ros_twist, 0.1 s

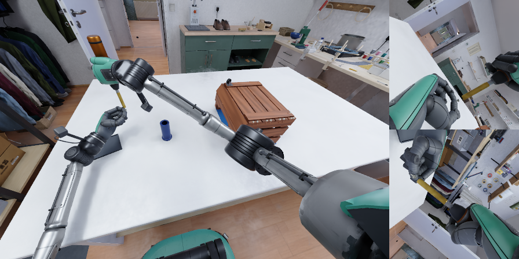R 683 136 1038, 99 1 -12, -2 99 -15, 0, tips 34 65 102, 20 39 66, 5 37 66, -10 34 62, -22 32 59. L 622 133 895, 26 -94 20, -96 -26 1, 0, tips 17 -40 106, 19 -52 108, 6 -45 64, -10 -42 57, -22 -41 52. Base. Head -14 37. Camera 162 -20 1244, 65 -19 -74, -23 -97 4

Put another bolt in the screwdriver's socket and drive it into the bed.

right_twist: {linear: {x: 0.000, y: 0.000, z: 0.000}, angular: {x: 0.00, y: 0.00, z: 0.00}}
right_gripper: {position: 0.000}
right_thumb: {thumb_x: 0.000, thumb_y: 0.000, thumb_z: 0.000}
right_index: {index_x: 0.000, index_y: 0.000, index_z: 0.000}
right_middle: {middle_x: 0.000, middle_y: 0.000, middle_z: 0.000}
right_ring: {ring_x: 0.000, ring_y: 0.000, ring_z: 0.000}
right_little: {little_x: -0.006, little_y: -0.009, little_z: 0.011}
left_twist: {linear: {x: -0.003, y: -0.002, z: 0.015}, angular: {x: -0.17, y: 0.04, z: 0.00}}
left_gripper: {position: 0.000}
left_thumb: {thumb_x: 0.000, thumb_y: 0.000, thumb_z: 0.000}
left_index: {index_x: 0.000, index_y: 0.000, index_z: 0.000}
left_middle: {middle_x: 0.000, middle_y: 0.000, middle_z: 0.000}
left_ring: {ring_x: 0.000, ring_y: -0.002, ring_z: -0.011}
left_little: {little_x: 0.000, little_y: 0.000, little_z: 0.000}
cmd_vel: {linear: {x: 0.000, y: 0.000}, angular: {z: 0.00}}
head: {pan: 0.00, tilt: 0.00}
